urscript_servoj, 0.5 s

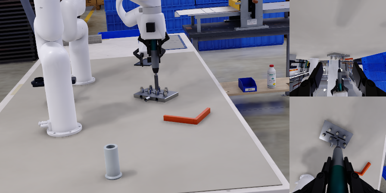R joints 17 0 23 120 0 61 -36, 415 -37 209, -1 -1 -100, 97 -24 0, 30. L joints 18 7 -37 144 57 67 30, 403 280 88, -1 -77 -64, 100 -1 0, 70. Camera 347 -1870 588, 1 95 -30, 100 -3 -7
servoj([0.2980, 0.0022, 0.3933, 2.0917, -0.0061, 1.0637, -0.6328]) # right
rq_move(168) # right
servoj([0.3211, 0.1280, -0.6403, 2.5118, 0.9928, 1.1737, 0.5202]) # left
rq_move(54) # left

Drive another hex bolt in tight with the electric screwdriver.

servoj([0.2984, 0.0058, 0.3936, 2.1059, -0.0076, 1.0497, -0.6307]) # right
rq_move(255) # right
